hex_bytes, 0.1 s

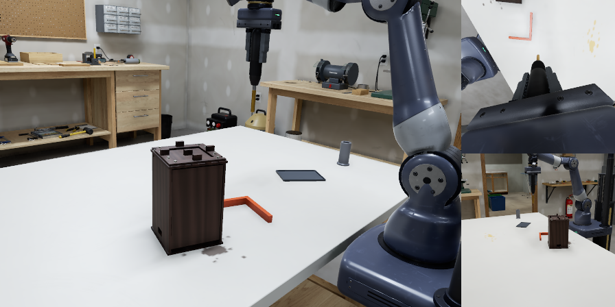R 70 40 1028, 1 100 1, -75 0 67, 33. Base. Camera 436, 2 29 96, 100 -6 0

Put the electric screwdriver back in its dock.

7EE800800800800800FFF8006D27FF
